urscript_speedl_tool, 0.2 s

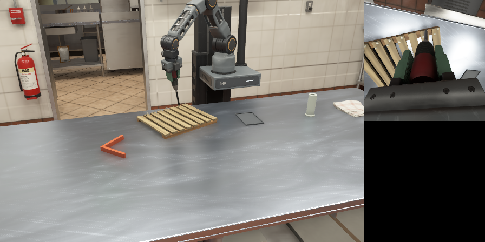R -56 447 1630, 5 97 23, 80 -18 58, 35. Base. Camera 638, -1 40 92, 100 2 0

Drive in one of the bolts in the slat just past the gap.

speedl(in_tool([0.003, -0.082, -0.001, -0.47, 0.00, -0.06]), a=5)
rq_move(184)
set_base([0.000, 0.000, 0.00])
